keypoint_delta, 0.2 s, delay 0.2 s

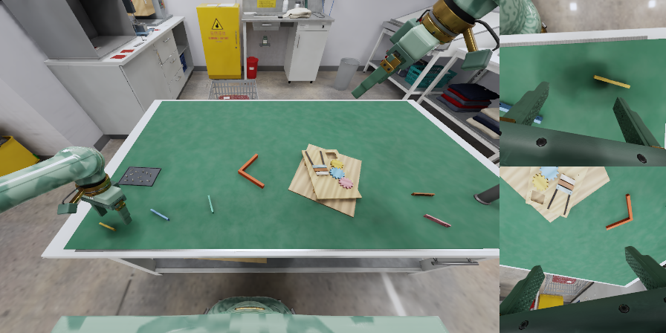R 293 178 412, -28 90 33, -76 0 -64, 110. L -434 511 225, -8 97 -24, -96 0 28, 88. Base. Head 0 50. Camera 579, 0 76 65, 100 0 0

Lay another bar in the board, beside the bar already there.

R500500500 L438529485487486467485485459 B500500500
